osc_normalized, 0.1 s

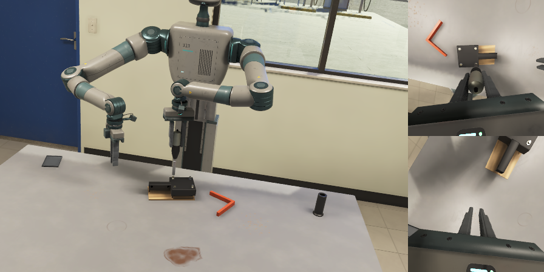R 537 -270 147, 0 1 -100, 83 56 0, 19. L 446 -17 235, 0 -1 -100, 41 -91 1, 37. Camera 2166 275 1020, -92 -9 -39, -14 99 10

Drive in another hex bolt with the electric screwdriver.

[0.000, 0.000, 0.000, 0.000, 0.000, 0.000, 0.72, 0.000, 0.000, 0.000, 0.000, 0.000, 0.000, 0.85]
